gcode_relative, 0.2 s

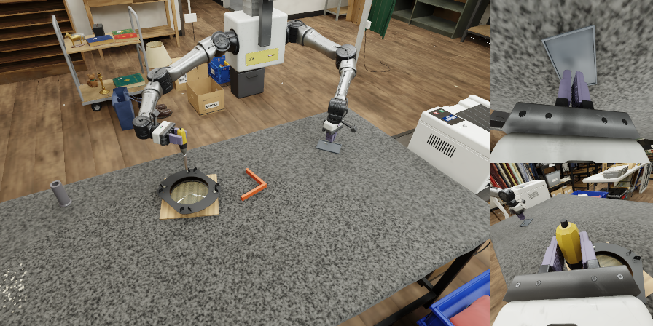R 551 -616 227, 70 71 -6, 71 -70 1, 29. L 630 97 51, 0 1 -100, 27 -96 0, 7. Base. Camera 1556 -838 942, -68 34 -65, 44 90 0

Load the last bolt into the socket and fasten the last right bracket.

T1 G91 G1 X0.5 Y0.5 Z-1.0 A0.0 B0.0 C0.0 S0.0
T2 G91 G1 X0.0 Y0.0 Z0.0 A0.0 B0.0 C0.0 S8.3
